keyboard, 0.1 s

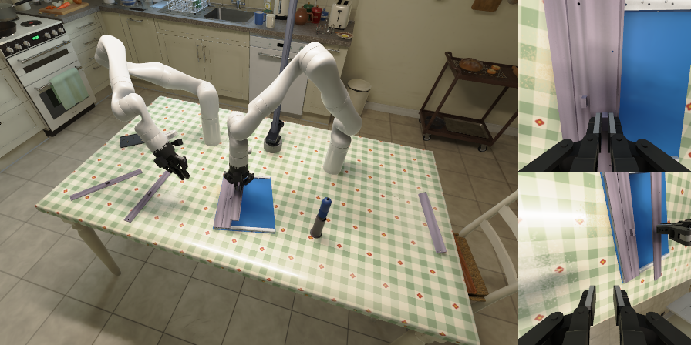R -276 774 746, 46 87 -14, 83 -48 -27, 21. L -53 845 755, -2 100 1, 100 2 -6, 7. Camera 1705, 3 71 70, 100 -4 0

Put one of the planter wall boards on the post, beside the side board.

R> a23 f5 w4 i1 j3 L> f9 x7
